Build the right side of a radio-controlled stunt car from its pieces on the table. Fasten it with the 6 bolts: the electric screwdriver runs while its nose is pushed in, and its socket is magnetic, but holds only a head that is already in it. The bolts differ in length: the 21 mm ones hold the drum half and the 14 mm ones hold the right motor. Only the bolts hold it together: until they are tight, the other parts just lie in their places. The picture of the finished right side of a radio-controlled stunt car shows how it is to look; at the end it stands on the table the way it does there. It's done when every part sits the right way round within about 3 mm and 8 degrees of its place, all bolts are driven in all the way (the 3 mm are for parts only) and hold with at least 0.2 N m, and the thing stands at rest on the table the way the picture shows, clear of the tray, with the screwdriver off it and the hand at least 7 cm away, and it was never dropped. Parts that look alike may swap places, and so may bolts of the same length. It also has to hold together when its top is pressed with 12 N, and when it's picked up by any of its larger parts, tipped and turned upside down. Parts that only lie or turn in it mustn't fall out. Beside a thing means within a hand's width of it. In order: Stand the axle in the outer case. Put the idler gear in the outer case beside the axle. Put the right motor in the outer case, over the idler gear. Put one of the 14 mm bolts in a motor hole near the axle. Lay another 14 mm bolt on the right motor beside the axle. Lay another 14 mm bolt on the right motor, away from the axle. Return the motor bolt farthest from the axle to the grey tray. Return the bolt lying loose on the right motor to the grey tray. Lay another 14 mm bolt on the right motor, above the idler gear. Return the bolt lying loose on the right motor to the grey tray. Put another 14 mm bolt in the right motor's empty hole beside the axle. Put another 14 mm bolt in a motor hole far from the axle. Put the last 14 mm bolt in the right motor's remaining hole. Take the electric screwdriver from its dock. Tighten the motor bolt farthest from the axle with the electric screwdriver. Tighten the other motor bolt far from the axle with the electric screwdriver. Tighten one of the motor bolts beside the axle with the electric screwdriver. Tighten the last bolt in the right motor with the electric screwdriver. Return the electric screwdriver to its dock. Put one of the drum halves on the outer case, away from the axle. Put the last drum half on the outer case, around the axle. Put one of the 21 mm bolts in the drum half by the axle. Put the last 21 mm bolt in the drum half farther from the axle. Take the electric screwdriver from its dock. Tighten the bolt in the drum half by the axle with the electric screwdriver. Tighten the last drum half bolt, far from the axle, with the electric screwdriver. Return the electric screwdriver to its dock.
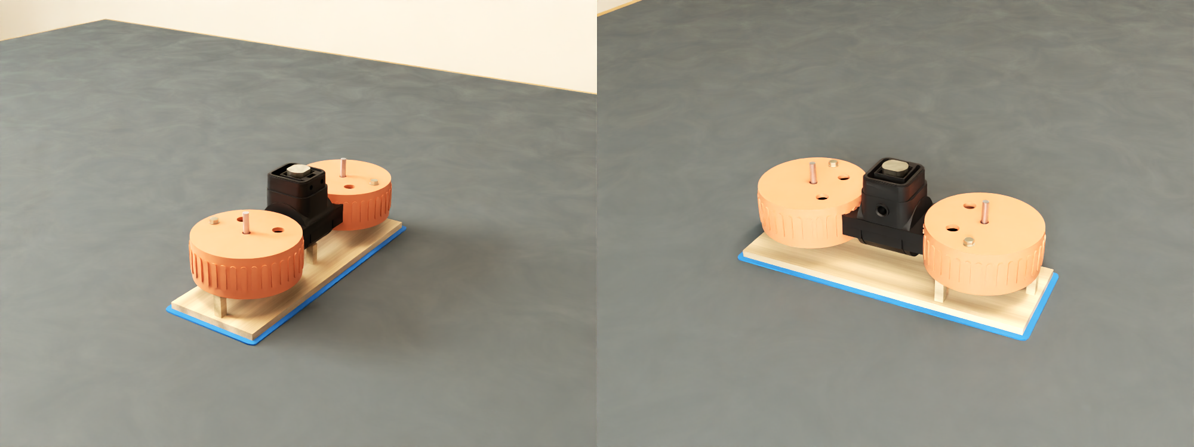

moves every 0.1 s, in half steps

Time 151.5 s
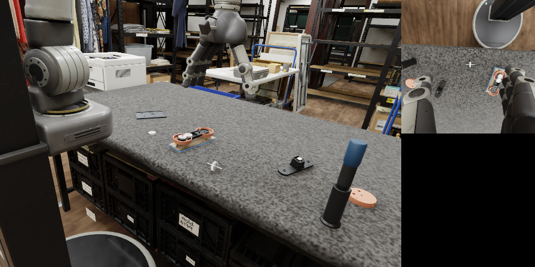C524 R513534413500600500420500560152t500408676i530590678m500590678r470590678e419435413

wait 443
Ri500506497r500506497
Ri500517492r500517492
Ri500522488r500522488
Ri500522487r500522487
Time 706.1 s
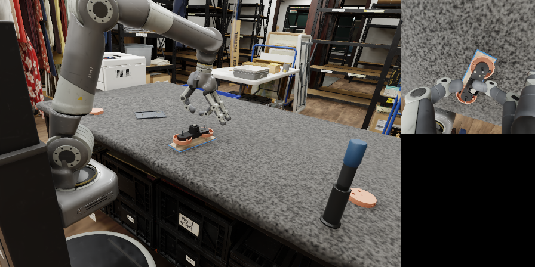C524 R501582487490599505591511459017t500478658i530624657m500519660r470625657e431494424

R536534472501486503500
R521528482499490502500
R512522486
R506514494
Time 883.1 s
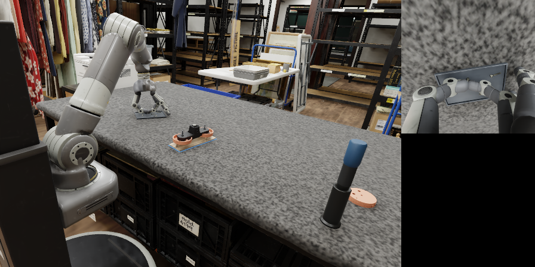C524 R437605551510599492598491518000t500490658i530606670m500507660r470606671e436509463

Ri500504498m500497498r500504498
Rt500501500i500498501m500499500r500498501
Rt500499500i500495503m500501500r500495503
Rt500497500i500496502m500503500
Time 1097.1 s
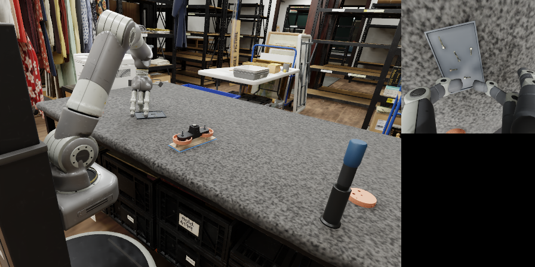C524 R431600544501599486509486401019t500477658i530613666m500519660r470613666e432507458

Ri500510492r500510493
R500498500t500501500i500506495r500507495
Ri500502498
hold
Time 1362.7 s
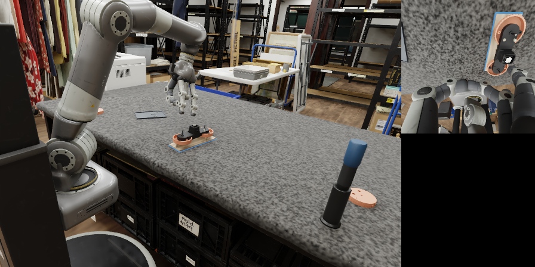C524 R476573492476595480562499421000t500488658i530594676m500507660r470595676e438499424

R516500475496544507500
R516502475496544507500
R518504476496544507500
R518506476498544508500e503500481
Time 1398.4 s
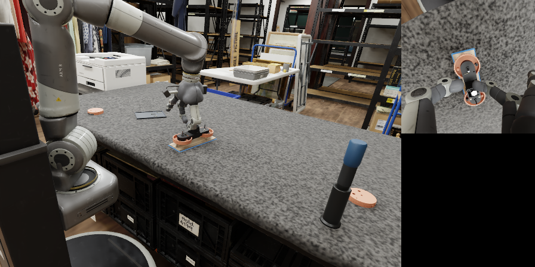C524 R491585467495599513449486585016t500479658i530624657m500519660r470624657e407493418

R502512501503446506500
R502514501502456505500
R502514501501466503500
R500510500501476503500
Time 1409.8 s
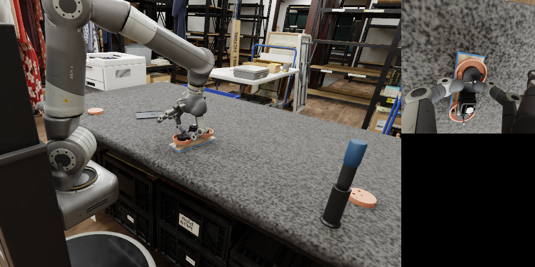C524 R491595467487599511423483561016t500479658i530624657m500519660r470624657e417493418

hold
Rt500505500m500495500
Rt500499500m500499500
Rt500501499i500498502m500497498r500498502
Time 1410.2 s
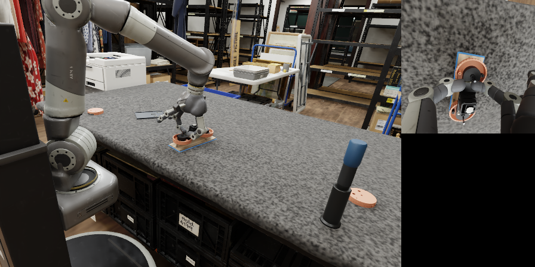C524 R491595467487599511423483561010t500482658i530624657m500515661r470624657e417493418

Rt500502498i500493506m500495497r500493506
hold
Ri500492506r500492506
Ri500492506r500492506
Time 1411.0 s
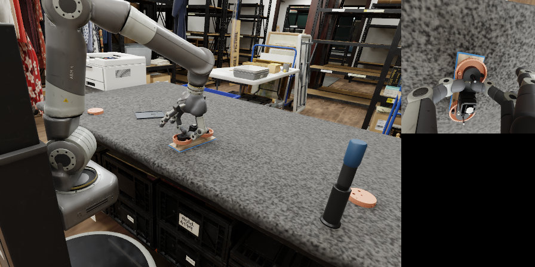C524 R491595467487599511423483561010t500482658i530608670m500515660r470607670e417493418

Ri500495503r500496502
Ri500497501
hold
Rr500499501
R500498500t500503498
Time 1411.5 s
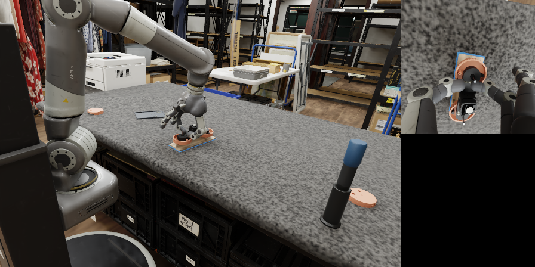C524 R491595467487599511423483561010t500482658i530603672m500515660r470604672e417493418

hold
Rr500499500
hold
hold
hold
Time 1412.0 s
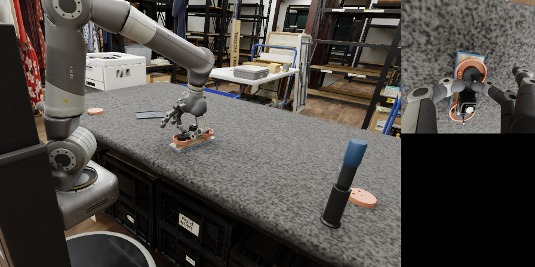C524 R491595467487599511423483561010t500482658i530603672m500515660r470603672e416493418

hold
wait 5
Rm500496499
hold
hold
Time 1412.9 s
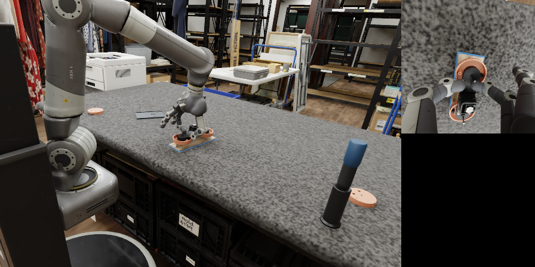C524 R491595467487599511423483561009t500482658i530603672m500515661r470603672e417493418

hold
hold
hold
hold
Rm500495498
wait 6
Rm500495497
hold
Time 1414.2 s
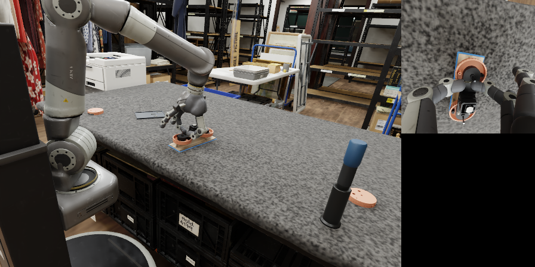C524 R491595467487599511423483561009t500482658i530603672m500515661r470603672e416493418

hold
hold
hold
hold
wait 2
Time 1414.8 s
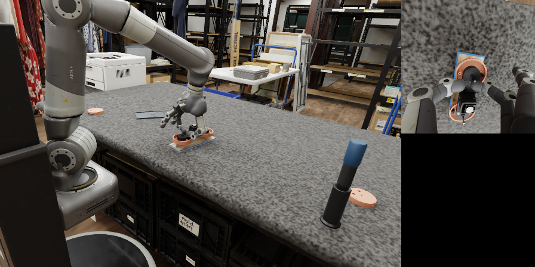C524 R491595467487599511423483561009t500482658i530603672m500515660r470603672e417493418

hold
Rt500503499
hold
hold
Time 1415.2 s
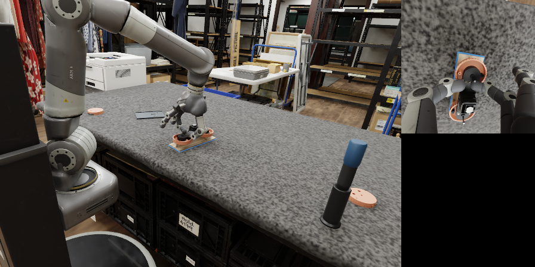C524 R491595467487599511423483561009t500482658i530603672m500515660r470603672e417493418

hold
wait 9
R500498500
hold
R502498501
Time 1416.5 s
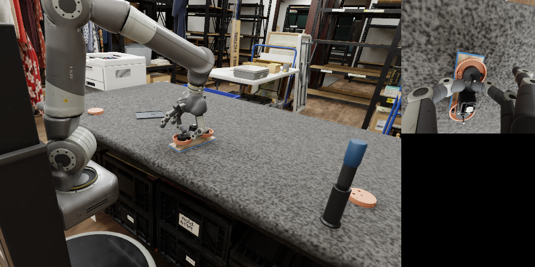C524 R491595467487599511423483561009t500482658i530603672m500515660r470603672e416493418

R501498503
R500496504500502500500
R502494505500506500500
R503494506500510500500
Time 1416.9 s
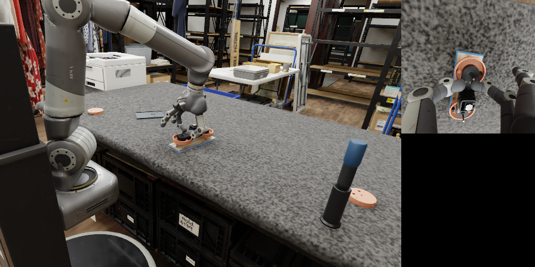C524 R491594468487599511424483563009t500482658i530603672m500515660r470603672e417493418

R502494508500512500500
R499494511500512500500t500503498
R498492512500512500500
R495490513500510500500
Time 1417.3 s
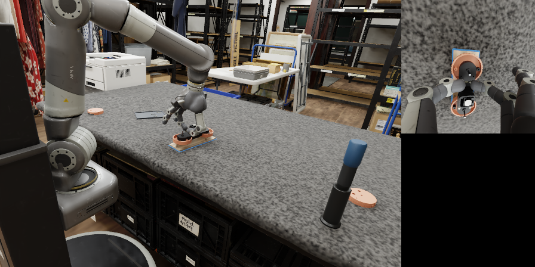C524 R492593471488599512430483570009t500482658i530603672m500515660r470603672e416493419

R492490514500510500500
R491488513500508500500m500496498
R488486514500508500500
R486484517502510501500
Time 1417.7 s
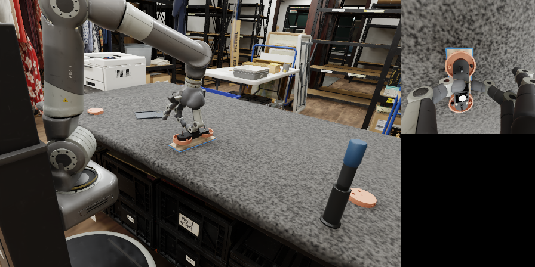C524 R490590474489599513435483574009t500482658i530603672m500515660r470603672e414493419

R486484522502510501500
R487480525500510500500
R482478529500510500500
R479478534500510500500
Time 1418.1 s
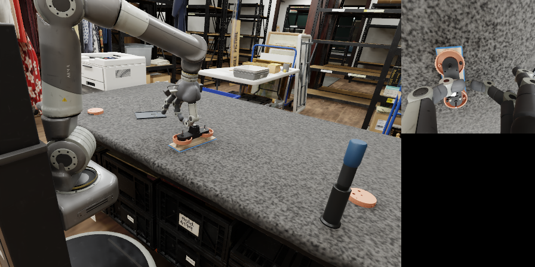C524 R486586479490599514441483579009t500482658i530603672m500515660r470603672e411493419

R474482538500512500500
R470492543500512500500
R462500548502512501500
R456506551502512501500
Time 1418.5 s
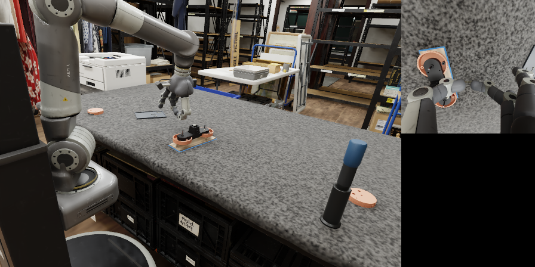C524 R479584489491599515449483584009t500482658i530603672m500515660r470603672e409493419

R452508554500512500500
R452508554500512500500
R452508554502512501500
R455508553502512501500
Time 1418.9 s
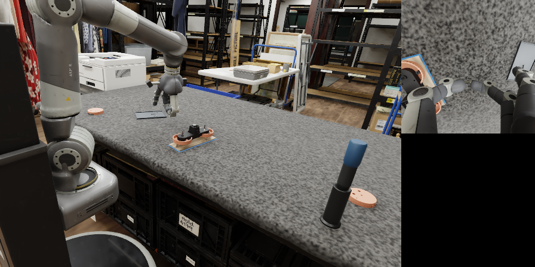C524 R469586500493599515458483589009t500482658i530603672m500515660r470603672e408493420

R455510553502512501500
R456512556502512501500
R453512556500512500500
R453510556500512500500
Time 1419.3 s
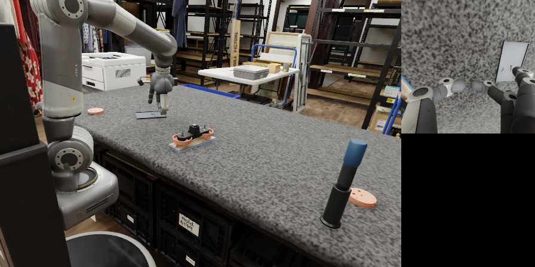C524 R459588513494599516467483593009t500482658i530603672m500515660r470603672e411493422

R454508555503512499500
R456508556503512499500
R456508556502512501500e532504517
R454510555502512501500
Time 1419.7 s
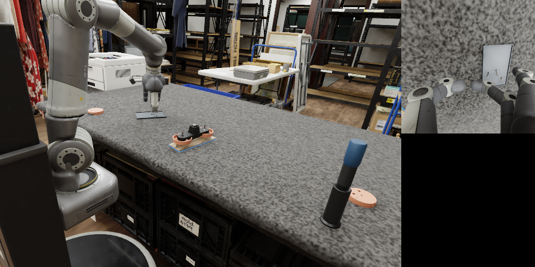C524 R448590525495599516476483596009t500482658i530603672m500515660r470603672e417494426

R458508552502512501500
R451508553500512500500
R453510552501512498500
R458512548503510499500
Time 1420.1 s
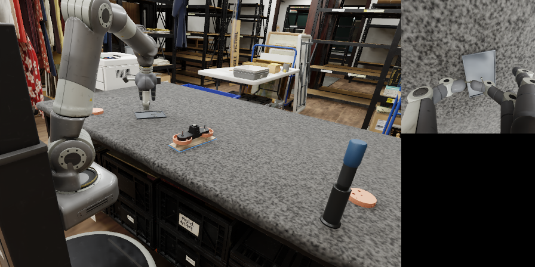C524 R438592537497599516485484598009t500482658i530603672m500515660r470603672e424496432

R466514541502508501500
R476520530502506501500
R484524521502504501500
R491524509m500496499
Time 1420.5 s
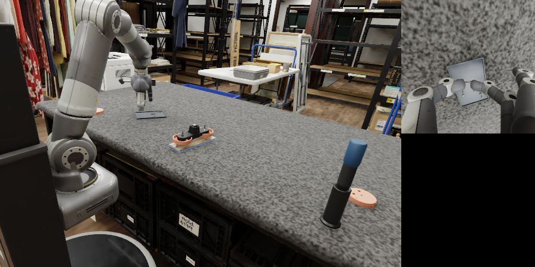C524 R432597544498599517490483598009t500482658i530603672m500515660r470603672e428498439

R496522503
R498516499
R500510500
R501504498500502500500
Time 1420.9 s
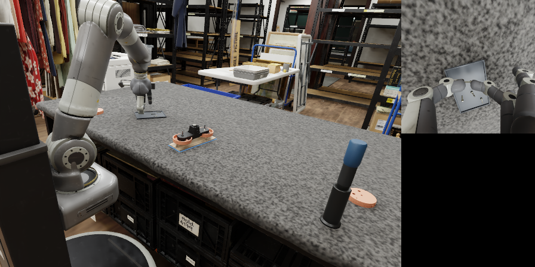C524 R432600544498598517490483598009t500483658i530603672m500515661r470603672e429499440

hold
hold
R500500500m500495497
hold
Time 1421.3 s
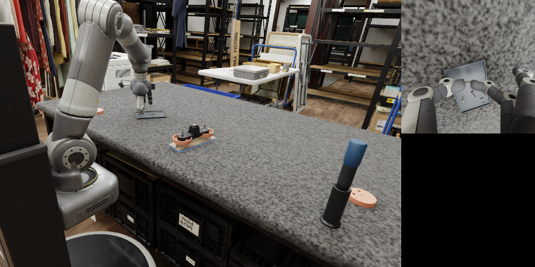C524 R432600544498599517491483598009t500482658i530603672m500515661r470603672e429499440

hold
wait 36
R500504500
R500510500
R499516497
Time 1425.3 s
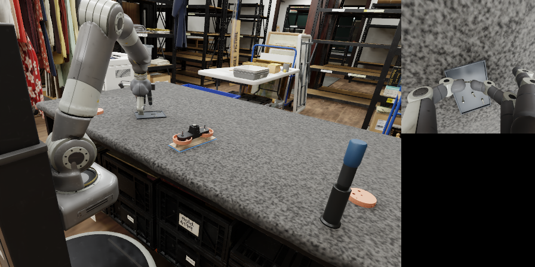C524 R432602544498599517491483598009t500482658i530603672m500515661r470603672e429499440

R499518497t500502499
R499516497
R500514500
R500508500
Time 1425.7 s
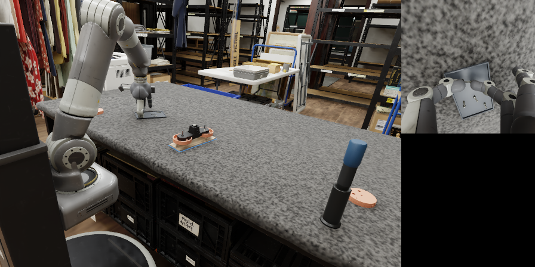C524 R432605544498599517491483598009t500482658i530603672m500515661r470603672e430499441

R500508500
hold
hold
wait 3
Rt500503499m500492496
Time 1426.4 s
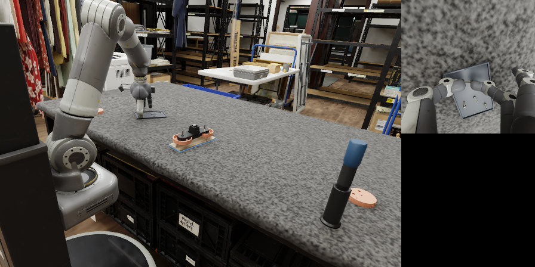C524 R432605544498599516491484598009t500483657i530603672m500515661r470603672e430500441

Rt500505498i500497502m500490494r500498501
Rt500503499i500498501m500494497
Rt500501500i500501500m500499500r500500501
Rt500499500i500502499m500501500r500501499
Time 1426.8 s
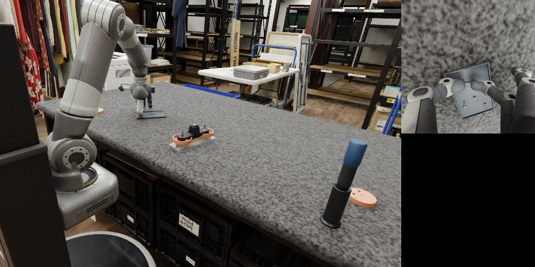C524 R432605544498599516491484598009t500483657i530602673m500515661r470602673e430500441

Rt500498500m500502500
hold
hold
Rt500495501m500503500
